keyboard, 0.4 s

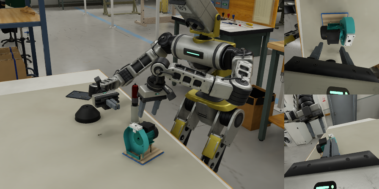R -105 552 1213, 53 0 -85, -85 0 -53, 3. L 24 547 1144, -21 96 17, -84 -9 -53, 55. Base. Camera 724, 0 38 93, 100 -1 0

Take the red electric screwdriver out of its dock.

R> z3 L> a3 r9 w22 k5 e26 j7
